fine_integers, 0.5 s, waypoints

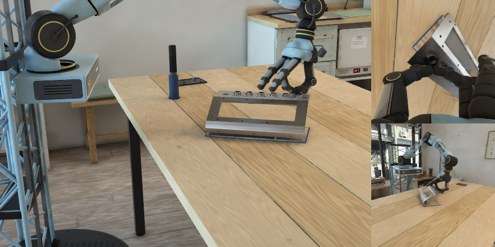R 821 34 118, -22 -22 -95, -87 -39 29, 0, tips 0 -12 157, 30 110 168, 0 8 160, -30 111 167. Camera 408 -1680 579, 3 95 -31, 100 -4 -3
82137,3442,11836,23902,-15165,-1032,0,0,-1239,15719,3034,11011,16821,0,824,15996,-3034,11075,16725

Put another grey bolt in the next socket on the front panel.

82138,3453,11824,23902,-15161,-1019,558,0,-1520,15726,3034,12396,15774,0,1329,15993,-3034,12360,15797
